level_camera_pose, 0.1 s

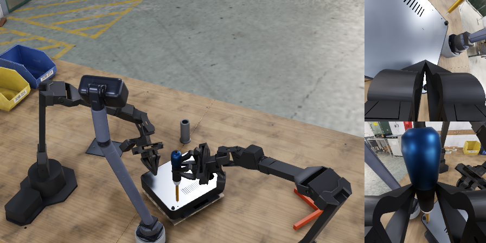R -37 1027 1033, -94 34 8, 9 0 100, 29. L -121 1178 1168, 23 71 -66, -49 -50 -71, 0. Camera 1282, -1 63 78, 100 2 0
R491757508406534508509500600029 L470794542523571434451450429000

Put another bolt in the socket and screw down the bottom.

R491757508406534508509500600024
